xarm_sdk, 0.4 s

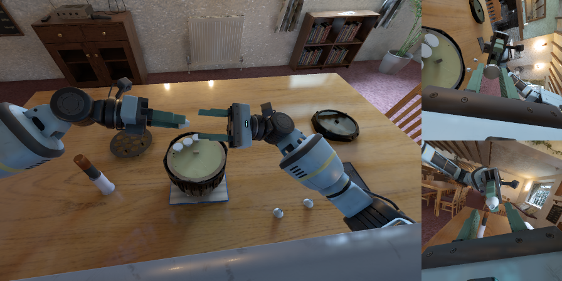R 473 -30 316, 0 98 20, 87 -10 49, 51. L 475 29 329, 2 -95 -31, -49 -28 83, 31. Base. Camera 147 -9 629, 65 -8 -75, -12 -99 0
right.set_servo_cartesian([472.9, -30.2, 316.2, 67.5, -58.0, -160.4])
right.set_gripper_position(392)
left.set_servo_cartesian([475.0, 29.2, 328.6, 110.8, -28.0, -8.8])
left.set_gripper_position(236)
base.move(0.0, 0.0, 0.0)

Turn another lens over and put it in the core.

right.set_servo_cartesian([452.8, -98.5, 267.9, 101.8, -59.5, -190.1])
right.set_gripper_position(368)
left.set_servo_cartesian([469.1, 33.0, 291.8, 135.4, -19.6, -15.8])
left.set_gripper_position(160)
base.move(0.1, -0.1, 0.0)
